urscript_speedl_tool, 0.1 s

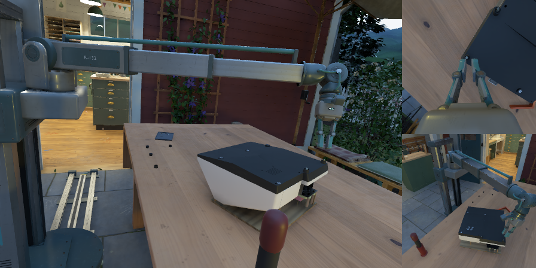R 420 194 727, -8 93 -36, -98 0 20, 11. Base. Camera 1163, 3 26 96, 100 -10 0

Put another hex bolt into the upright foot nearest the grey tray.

speedl(in_tool([-0.066, 0.143, -0.054, -0.19, -0.03, 0.50]), a=5)
rq_move(224)
set_base([0.000, 0.000, 0.00])
